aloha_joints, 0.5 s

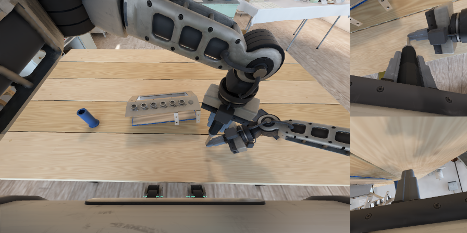R joints 44 69 -84 113 -56 39 -90, 297 -138 36, -7 81 -58, -100 -9 0, 0. L joints 107 -10 -102 95 -74 74 71, 296 -125 186, 0 0 -100, -49 -87 0, 28. Torso joints 392. Base. Head 0 55. Camera 112 0 494, 57 0 -82, 0 -100 0
[1.870, -0.169, -1.781, 1.658, -1.293, 1.295, 1.245, 0.25, 0.762, 1.199, -1.464, 1.968, -0.978, 0.673, -1.566, 0.00, 0.392, 0.000, 0.000, 0.000, 0.000, 0.961]

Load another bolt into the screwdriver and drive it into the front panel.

[1.869, -0.166, -1.778, 1.657, -1.288, 1.296, 1.242, 0.00, 0.762, 1.199, -1.462, 1.964, -0.974, 0.678, -1.571, 0.13, 0.392, 0.000, 0.000, 0.000, 0.000, 0.960]
